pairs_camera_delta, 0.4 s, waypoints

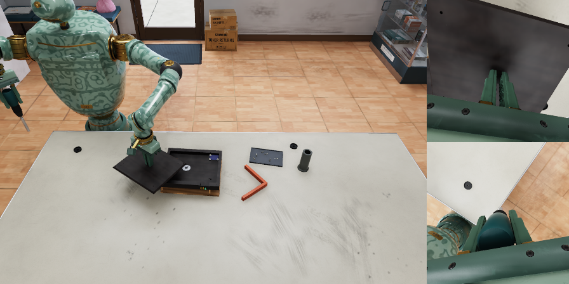R -800 -157 1216, 18 83 53, -69 49 -53, 37. L -255 80 1207, 0 74 67, -81 -40 43, 7. Base. Camera 991, 0 -74 -68

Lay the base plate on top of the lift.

R: position x=+0 y=-1 z=-1 rotation rx=+0.0 ry=+0.0 rz=+0.1 grip=-37 | L: position x=+90 y=-18 z=+3 rotation rx=+0.4 ry=-12.4 rz=-11.7 grip=-7
